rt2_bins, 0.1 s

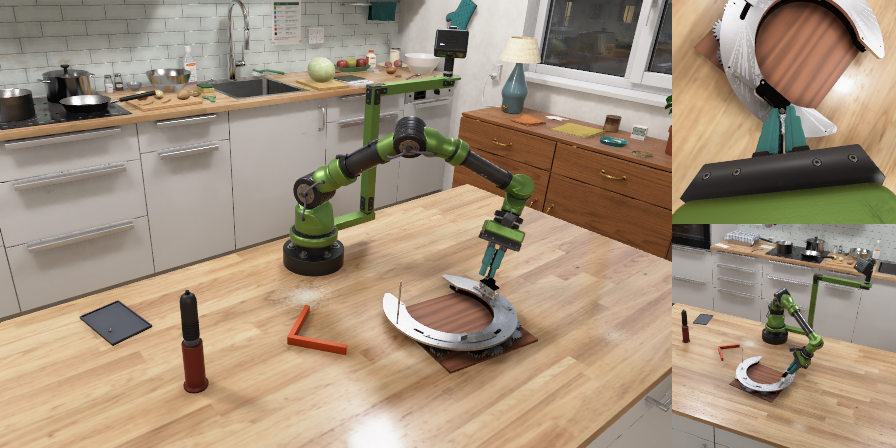R 406 234 81, 9 -49 -87, -74 -61 27, 10. Camera 1101 -796 747, -71 56 -42, 61 79 3

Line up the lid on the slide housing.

0 128 128 128 128 128 128 198
